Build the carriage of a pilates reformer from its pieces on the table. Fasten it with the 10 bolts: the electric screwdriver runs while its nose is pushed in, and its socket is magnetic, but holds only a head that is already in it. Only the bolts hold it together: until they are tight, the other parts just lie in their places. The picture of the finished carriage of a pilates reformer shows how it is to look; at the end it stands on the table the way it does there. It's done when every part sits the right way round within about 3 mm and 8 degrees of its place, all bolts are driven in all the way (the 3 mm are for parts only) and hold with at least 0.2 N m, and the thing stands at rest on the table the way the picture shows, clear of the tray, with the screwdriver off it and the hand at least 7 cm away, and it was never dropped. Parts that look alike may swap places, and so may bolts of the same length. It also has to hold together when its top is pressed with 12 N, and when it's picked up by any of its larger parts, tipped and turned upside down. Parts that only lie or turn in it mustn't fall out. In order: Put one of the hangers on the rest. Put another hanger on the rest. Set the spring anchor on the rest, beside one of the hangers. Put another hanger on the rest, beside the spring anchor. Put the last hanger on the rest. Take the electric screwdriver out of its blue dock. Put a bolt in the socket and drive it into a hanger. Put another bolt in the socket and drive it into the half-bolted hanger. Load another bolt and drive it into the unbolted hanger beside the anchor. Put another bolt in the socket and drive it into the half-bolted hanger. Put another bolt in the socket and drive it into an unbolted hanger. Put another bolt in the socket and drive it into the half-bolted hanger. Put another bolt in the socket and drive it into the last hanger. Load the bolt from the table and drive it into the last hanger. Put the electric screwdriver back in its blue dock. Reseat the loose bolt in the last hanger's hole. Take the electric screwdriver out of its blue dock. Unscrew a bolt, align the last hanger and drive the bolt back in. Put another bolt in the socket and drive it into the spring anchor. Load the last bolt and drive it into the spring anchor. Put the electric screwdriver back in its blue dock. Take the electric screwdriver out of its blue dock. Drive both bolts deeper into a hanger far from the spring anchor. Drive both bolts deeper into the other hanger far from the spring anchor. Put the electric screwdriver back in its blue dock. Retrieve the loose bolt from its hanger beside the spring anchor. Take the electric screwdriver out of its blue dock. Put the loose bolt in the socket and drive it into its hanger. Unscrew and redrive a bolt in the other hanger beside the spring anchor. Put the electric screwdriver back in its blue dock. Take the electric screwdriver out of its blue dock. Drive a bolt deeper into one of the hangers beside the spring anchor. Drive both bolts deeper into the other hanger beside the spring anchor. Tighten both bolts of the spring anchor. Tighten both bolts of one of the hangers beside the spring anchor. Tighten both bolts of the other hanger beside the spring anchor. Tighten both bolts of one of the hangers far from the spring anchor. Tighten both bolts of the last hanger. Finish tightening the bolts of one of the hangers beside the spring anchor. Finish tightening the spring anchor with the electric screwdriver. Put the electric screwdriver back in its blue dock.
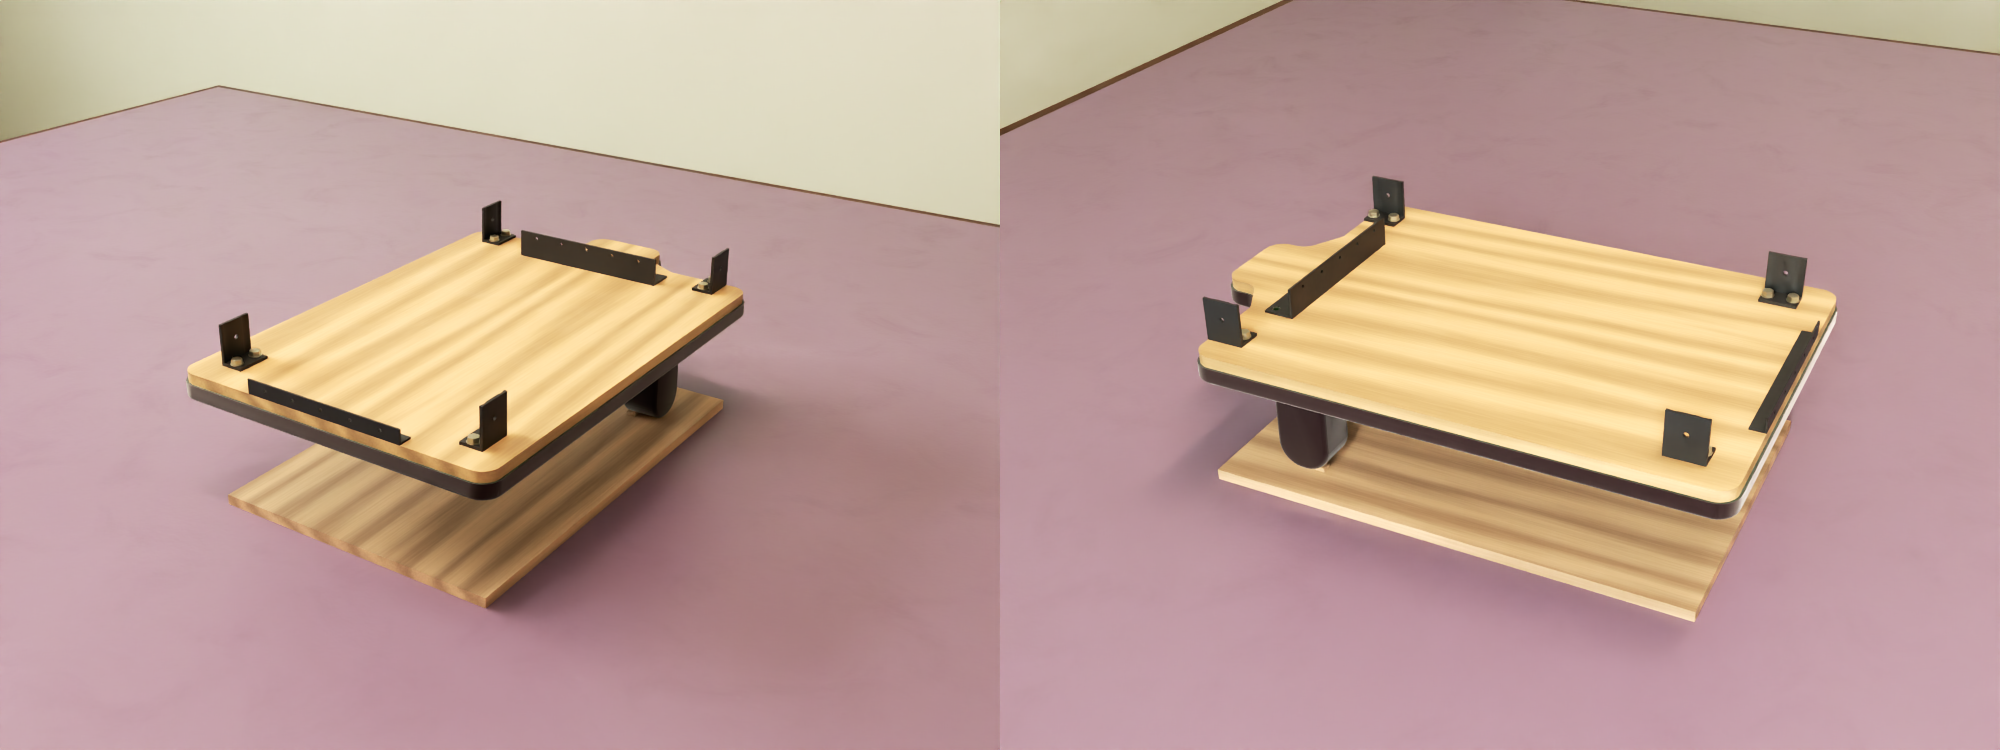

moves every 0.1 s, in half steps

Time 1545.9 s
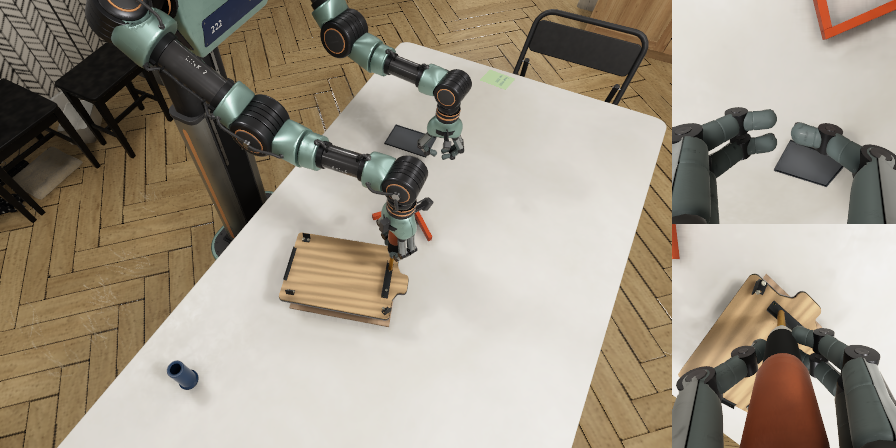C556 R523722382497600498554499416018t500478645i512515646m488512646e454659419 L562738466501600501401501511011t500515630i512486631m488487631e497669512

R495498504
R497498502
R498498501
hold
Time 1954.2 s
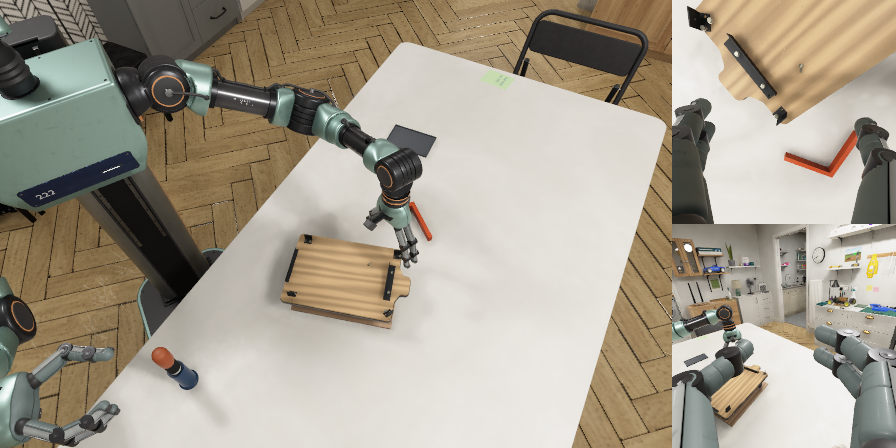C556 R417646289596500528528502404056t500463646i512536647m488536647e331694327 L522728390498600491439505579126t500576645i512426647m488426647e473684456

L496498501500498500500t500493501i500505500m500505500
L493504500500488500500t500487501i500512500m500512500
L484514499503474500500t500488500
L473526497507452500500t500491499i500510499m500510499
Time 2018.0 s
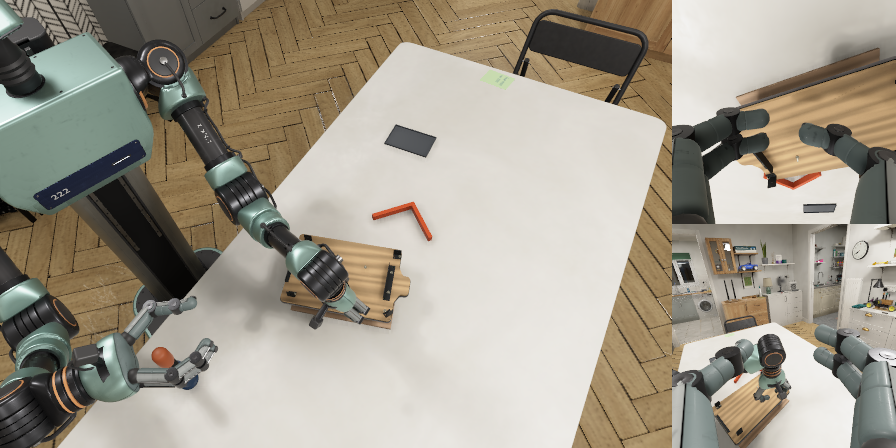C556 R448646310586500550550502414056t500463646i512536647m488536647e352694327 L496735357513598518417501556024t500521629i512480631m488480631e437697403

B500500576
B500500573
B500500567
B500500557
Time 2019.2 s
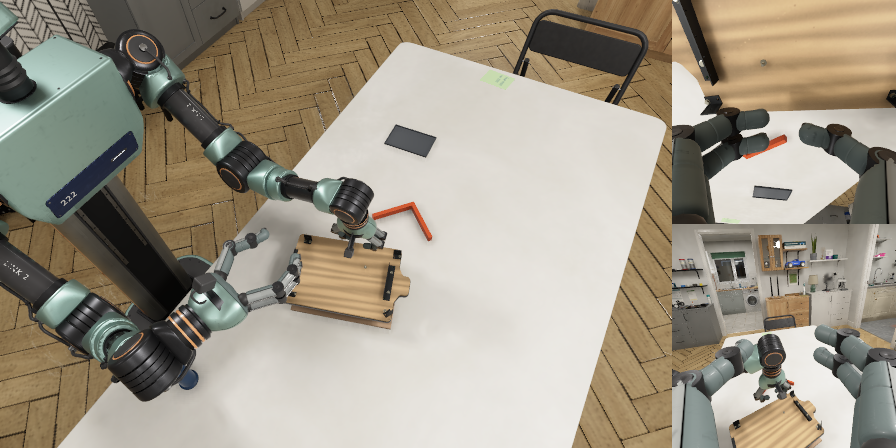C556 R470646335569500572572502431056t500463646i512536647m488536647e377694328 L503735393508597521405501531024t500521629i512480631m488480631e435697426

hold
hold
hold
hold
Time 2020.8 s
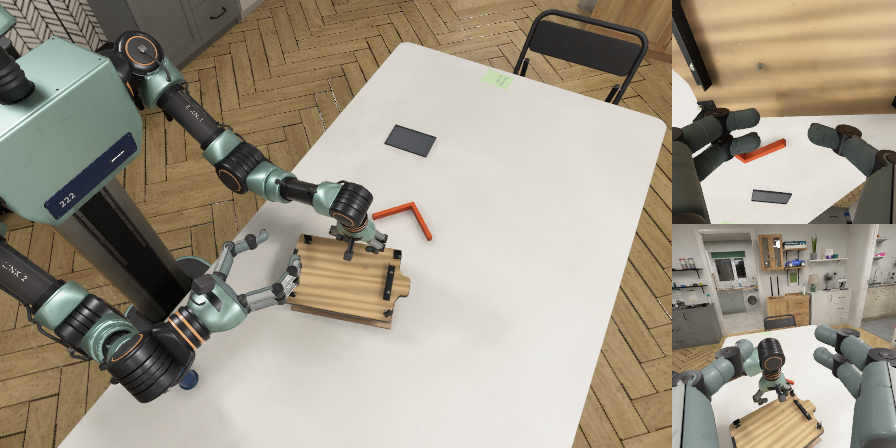C556 R471646336569500572572502431056t500463646i512536647m488536647e377694327 L504739395507598521405501531039t500529630i512473631m488473631e434699426

L498518507
L498508504
hold
hold
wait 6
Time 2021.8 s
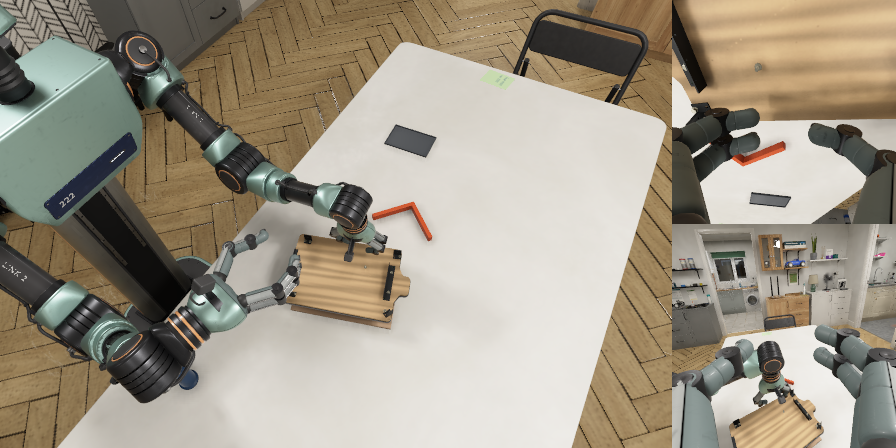C556 R471646336569500572572502431056t500463646i512536647m488536647e377694327 L504741396508598520405501530039t500529630i512472631m488472631e434700427

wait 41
L497500502
L499504506
L503510510
L506516518
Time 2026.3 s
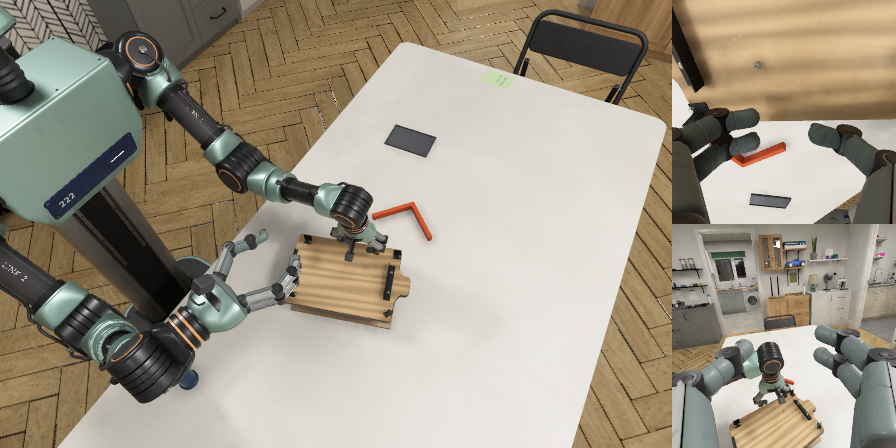C556 R471646336569500572572502431056t500463646i512536647m488536647e377694327 L504743397508598520405501530039t500529630i512472631m488472631e434700428

L505520521500500503500
L504518519
L503512515
hold
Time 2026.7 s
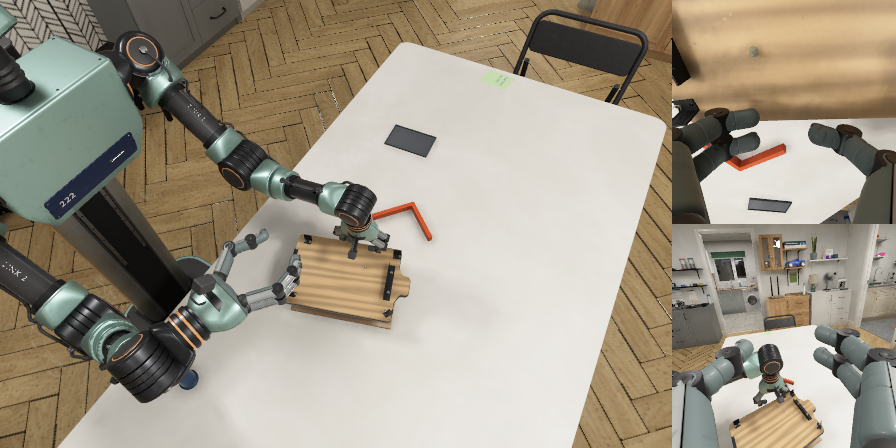C556 R471646336569500572572502431056t500463646i512536647m488536647e377694327 L506747400506598520405500530039t500529630i512472631m488472631e435701430

L498500504
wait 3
L498498501
L498508501
L496516498
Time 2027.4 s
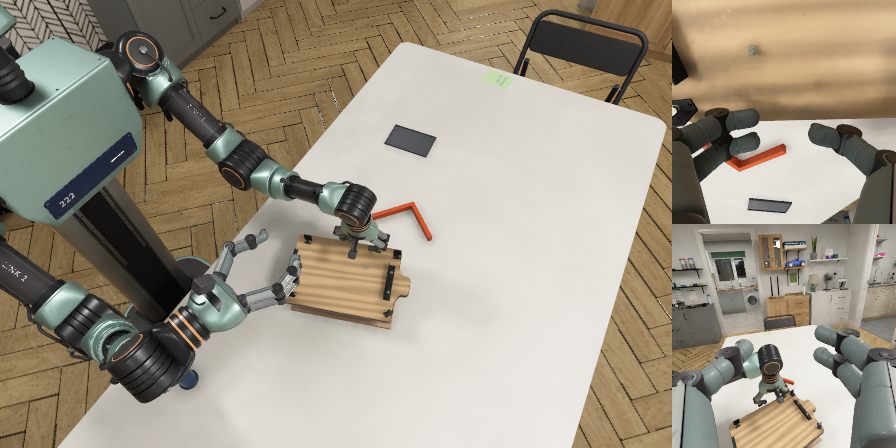C556 R471646336569500572572502431056t500463646i512536647m488536647e377694327 L506747400507598520405500530039t500529630i512472631m488472631e435701430

L492516489
L485506469
L473498430
L461494400
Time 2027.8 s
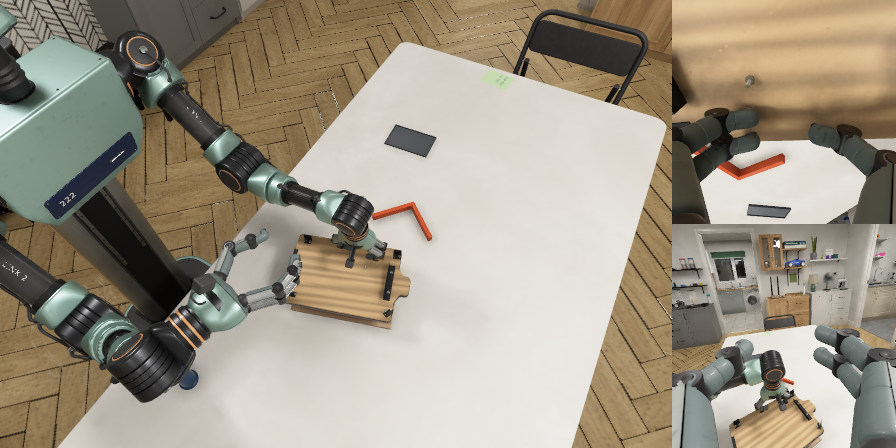C556 R471646337569500572572502431056t500463646i512536647m488536647e377694327 L503750394506598520405500530039t500529630i512472631m488472631e433700426

L462488409
L476480443
L494462492
L507450527
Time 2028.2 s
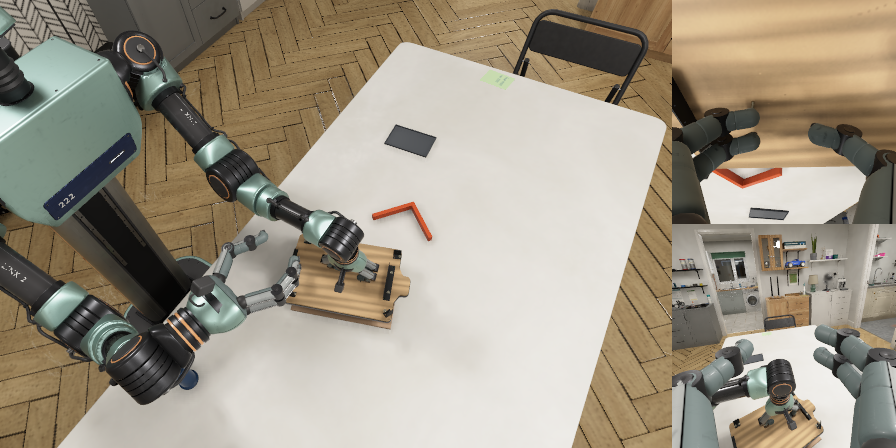C556 R471646336569500572572502431056t500463646i512536647m488536647e377694327 L498746380507598521405500530039t500529630i512472631m488472631e431695418

L508462531
L503484515
hold
hold
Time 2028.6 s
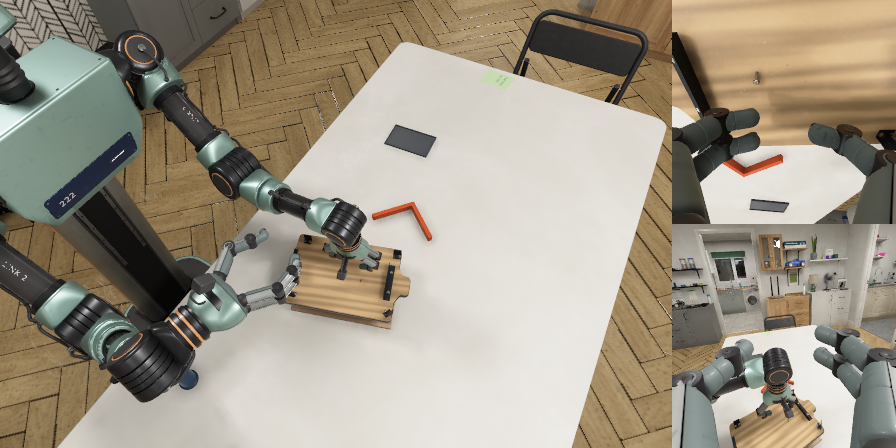C556 R471646336569500572572502431056t500463646i512536647m488536647e377694327 L500741384507598520405500530039t500529630i512472631m488472631e432696420

hold
Lt500493500i500506500m500506500
L504494502493500500500
L514490502487500502500
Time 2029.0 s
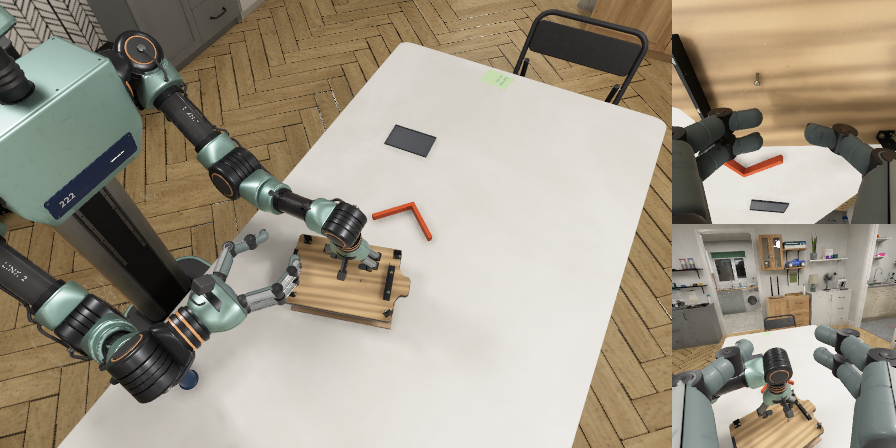C556 R471646336569500572572502431056t500463646i512536647m488536647e377694327 L500741384506598519405501530031t500524630i512476631m488476631e432696420

L524486502479500505500i500504500m500504500
L530484503476500508500
L525484504478500507500t500503499i500501499m500501499
L517488503484500505500t500499498i500504498m500504498
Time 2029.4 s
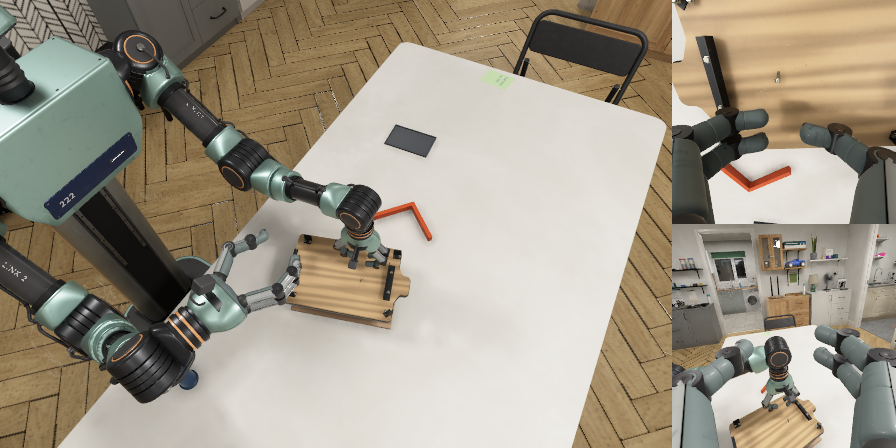C556 R471646336569500572572502431056t500463646i512536647m488536647e377694327 L505739384502600504405501530026t500522630i512480631m488480631e438693425

L508492501t500495497i500506497m500506497
L501496502496500501500t500493498i500506498m500506498
Lt500500501i500498501m500498501
hold
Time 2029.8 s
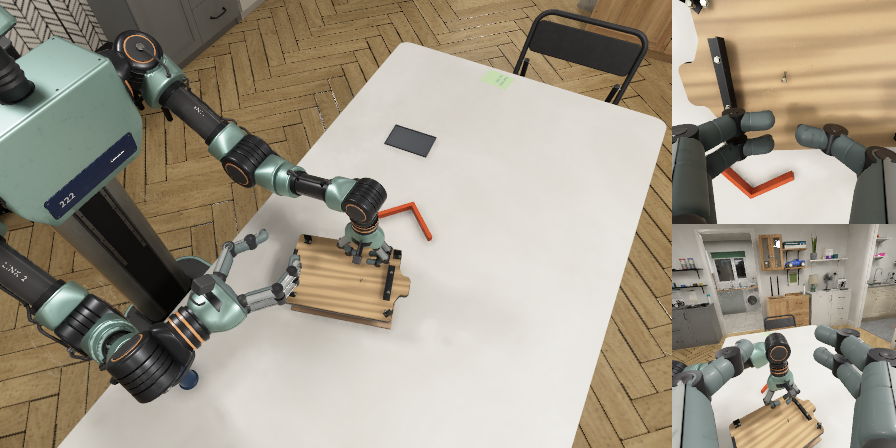C556 R471646336569500572572502431056t500463646i512536647m488536647e377694327 L507738384501600500405501530017t500518627i512484629m488484629e439693426

Lt500503502
hold
hold
L497496500
hold
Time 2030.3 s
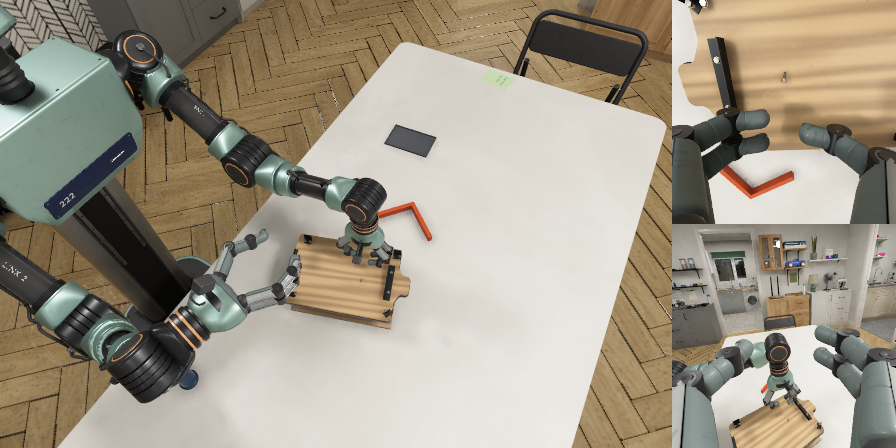C556 R471646336569500572572502431056t500463646i512536647m488536647e377694327 L507738384501600500405501530024t500521629i512481630m488481630e439693426

hold
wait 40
L498498501500504500500t500494500i500505500m500504500
L497498500500514500500
L496500498500532500500m500505500
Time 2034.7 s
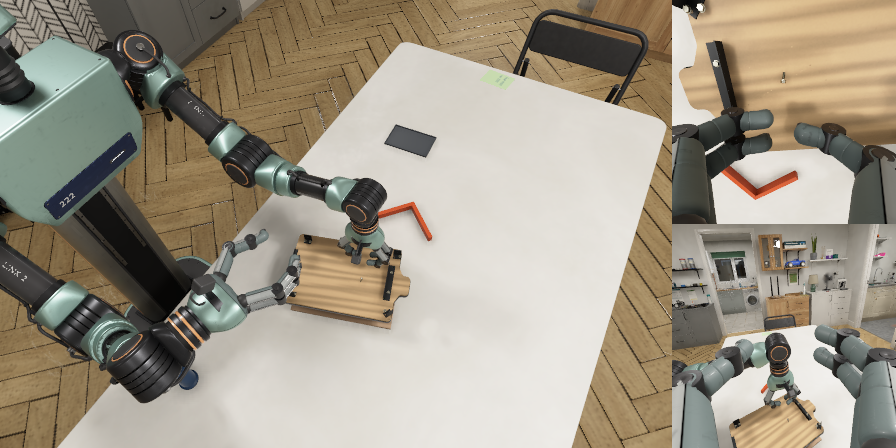C556 R471646336569500572572502431056t500463646i512536647m488536647e377694327 L507738384501600500407501536015t500516629i512484630m488484630e440693426

L495502494500554500500t500500499i500501500m500501500
L497502490500576500500t500496497i500504498m500504498
L498502487500594500500t500491494i500508496m500507496
L495502486500602497500t500489494i500509495m500509495
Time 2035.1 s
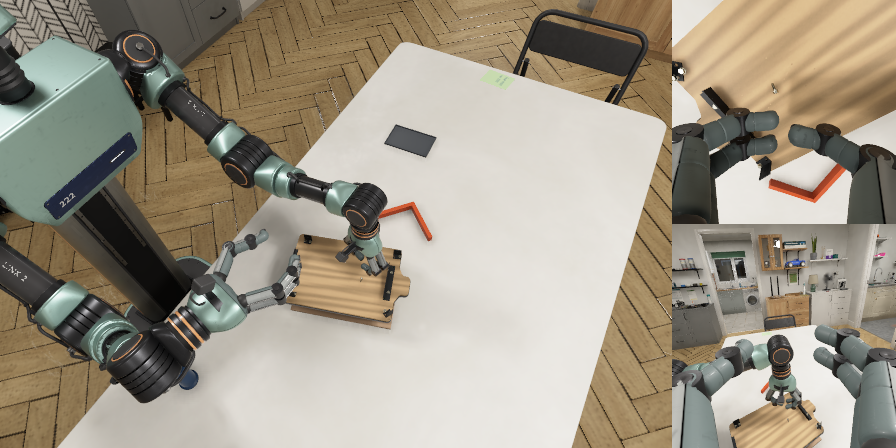C556 R471646336569500572572502431056t500463646i512536647m488536647e377694327 L506739381500600500441500581004t500510625i512490628m488489628e440691424

L493502488499606498500t500492497i500507498m500507498
L493504488500608500500t500506505i500495504m500496504
L495502486500608500500
L494502485499608498500t500508505
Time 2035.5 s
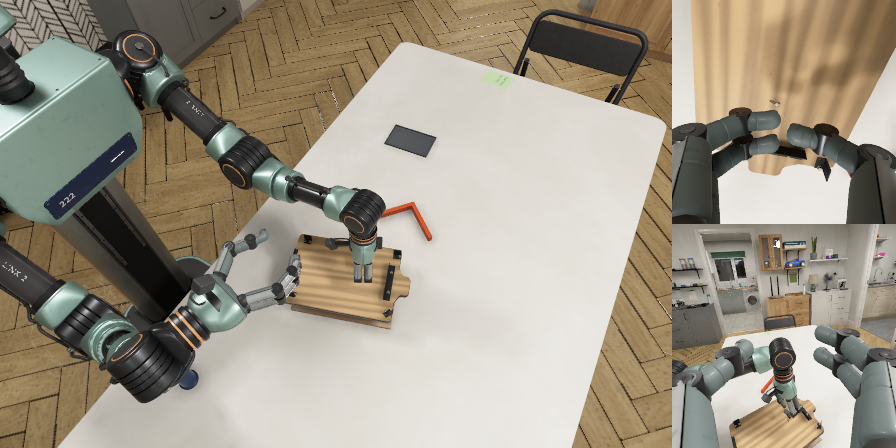C556 R471646336569500572572502431056t500463646i512536647m488536647e377694327 L505740378500600499513501599007t500512628i512488630m488488630e439690423

L494504485499608498500
L493506488502606499500i500499500
L493506488502598499500
L493508490500582500500
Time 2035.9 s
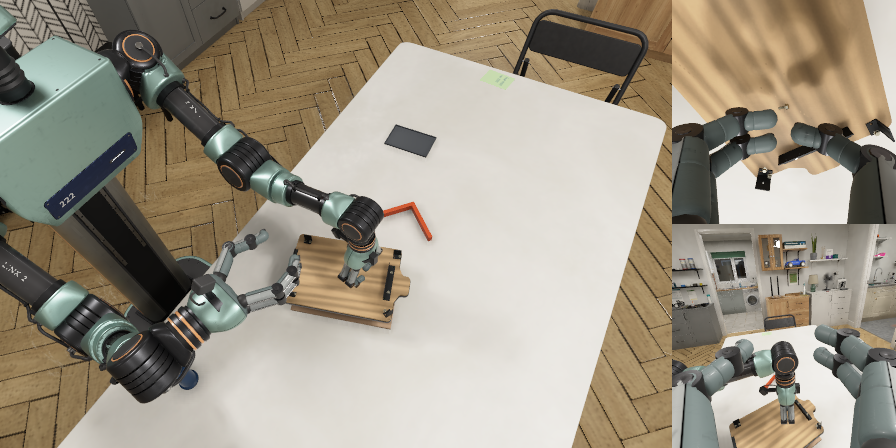C556 R471646336569500572572502431056t500463646i512536647m488536647e377694327 L504742375500600500575500567011t500514630i512486631m488487631e439689421

L494512492500562500500
L495512496500540500500
L497510500
L500506503
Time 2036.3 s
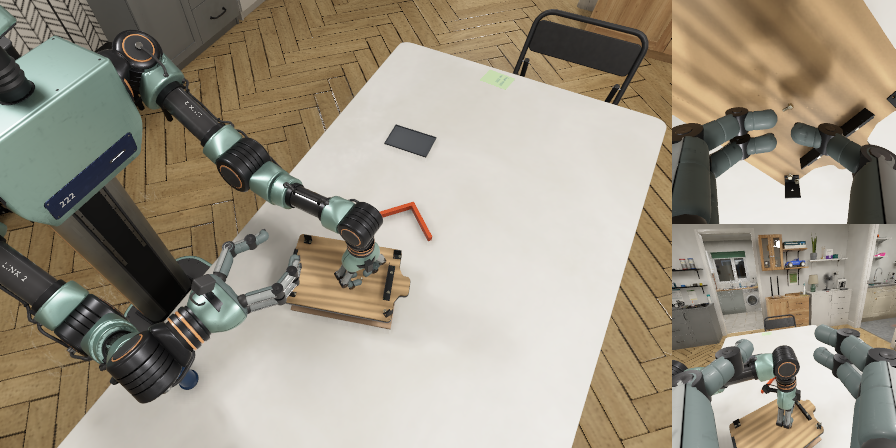C556 R471646336569500572572502431056t500463646i512536647m488536647e377694327 L504745375500600500588501547011t500514630i512486631m488487631e438689420

L498502504500500500500
hold
L497498502
hold
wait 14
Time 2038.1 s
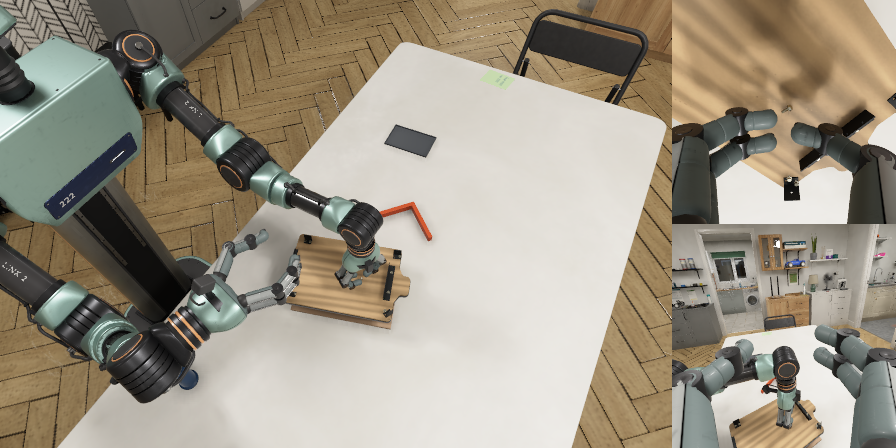C556 R471646336569500572572502431056t500463646i512536647m488536647e377694327 L504745375499600500588501547011t500514630i512486631m488487631e439689420

L497498502499490498500
L499500506499472498500
L500504510500446500500
L499506516500420500500
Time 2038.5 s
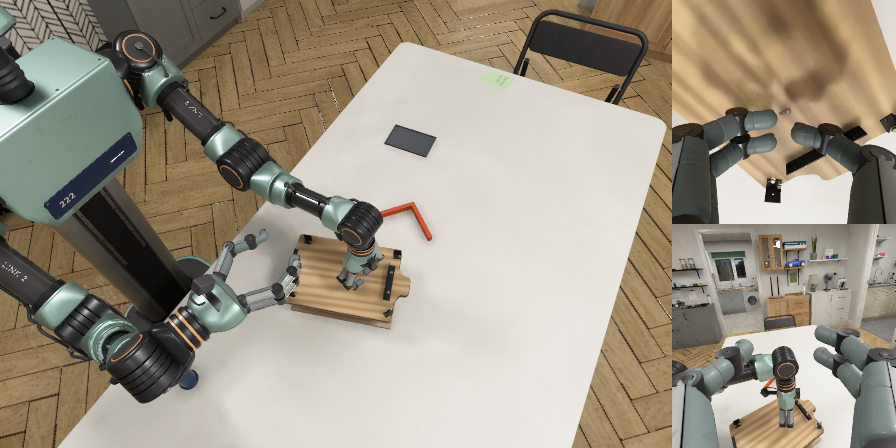C556 R471646336569500572572502431056t500463646i512536647m488536647e377694327 L504746376500600499573500569011t500514630i512486631m488487631e438690421

L500508517500402500500
L501510519500396500500
L501508519500394500500
L500508517500396500500
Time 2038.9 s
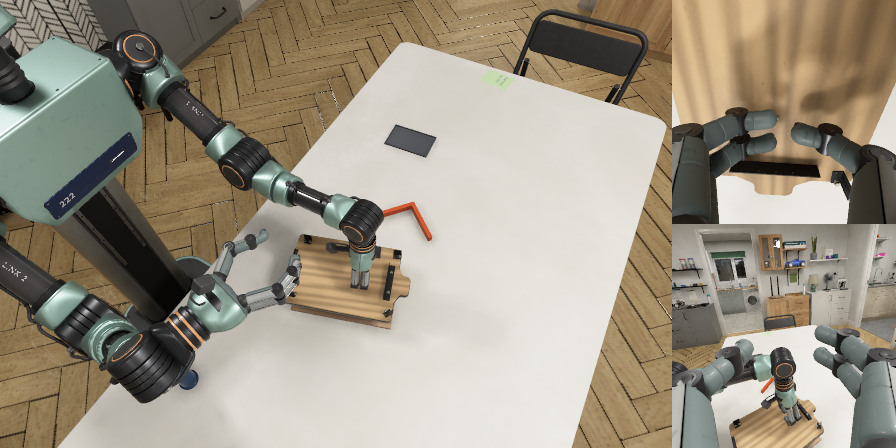C556 R471646336569500572572502431056t500463646i512536647m488536647e377694327 L505748379501600500508500600011t500514630i512486631m488487631e438691423

L499508516500408500500
L498508511500432500500
L498510507500460500500
L496510505500482500500
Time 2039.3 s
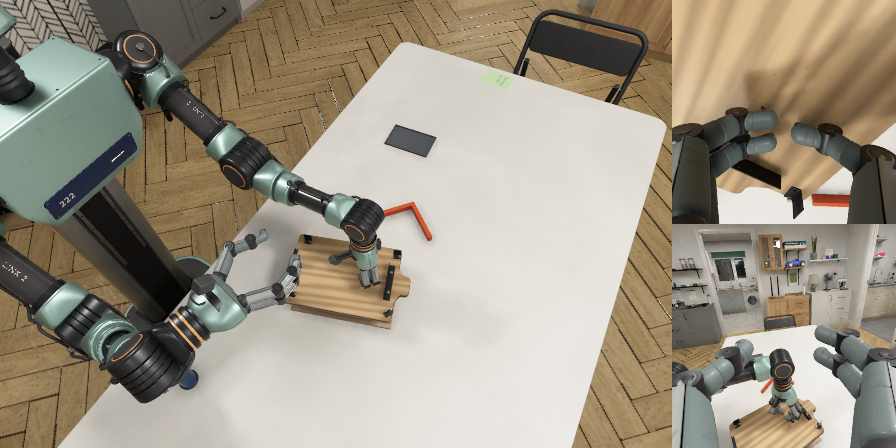C556 R471646336569500572572502431056t500463646i512536647m488536647e377694327 L505750381501600500466500594011t500514630i512487630m488487631e439692424

L495508504
L497506502
hold
L498502501i500499502
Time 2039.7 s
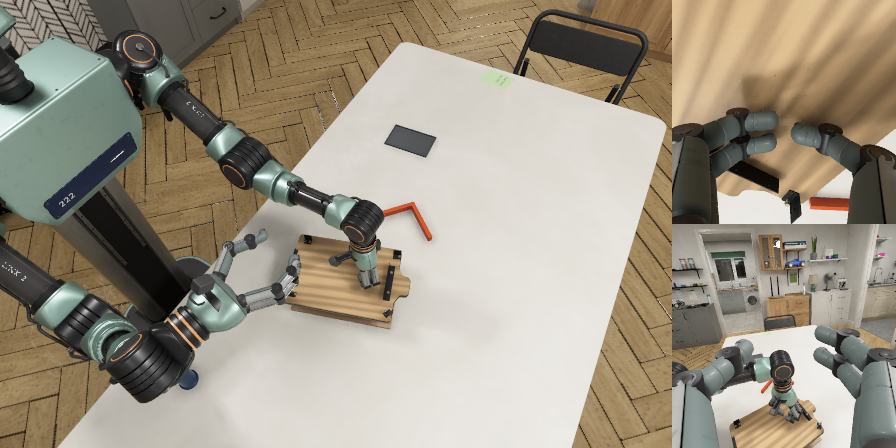C556 R471646336569500572572502431056t500463646i512536647m488536647e377694327 L505751381501600500466500594010t500514630i512487629m488487631e439693424

hold
hold
hold
hold
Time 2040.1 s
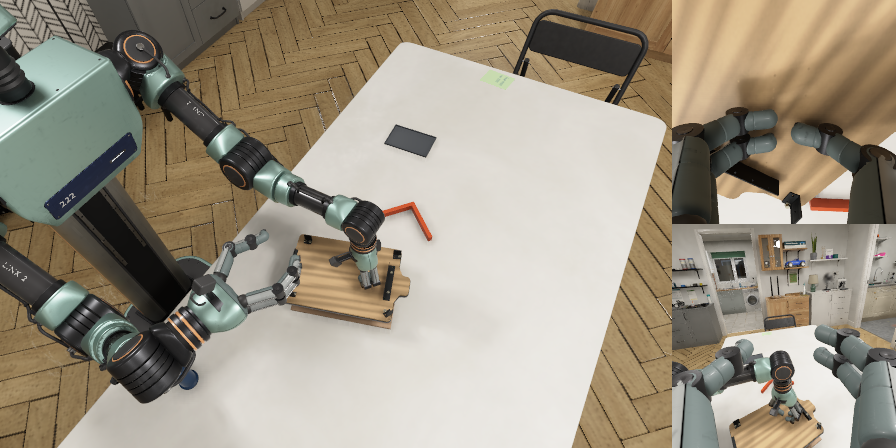C556 R471646336569500572572502431056t500463646i512536647m488536647e377694327 L505752381501600500466500594011t500515630i512487631m488487631e439693424

hold
hold
hold
hold
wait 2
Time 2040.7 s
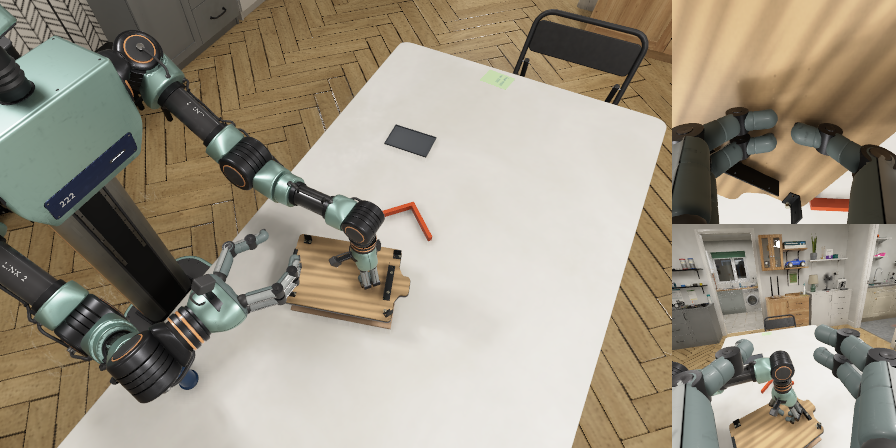C556 R471646336569500572572502431056t500463646i512536647m488536647e377694327 L505752381501600500466500594011t500515630i512487631m488487631e438693424

hold
hold
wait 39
L497492502
L497486502
